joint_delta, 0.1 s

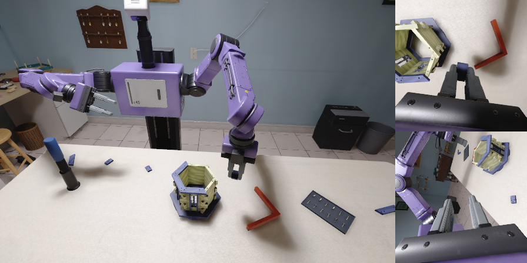R joints 112 68 84 125 141 49 -6, 400 -44 308, 0 94 -35, 50 -30 -81, 33. L joints 145 23 0 75 3 -81 3, 566 407 183, 0 1 -100, 25 97 1, 20. Torso joints 630. Base. Camera 993 315 620, -83 -6 -56, -7 100 1

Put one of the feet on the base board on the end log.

L475452553497514505499481
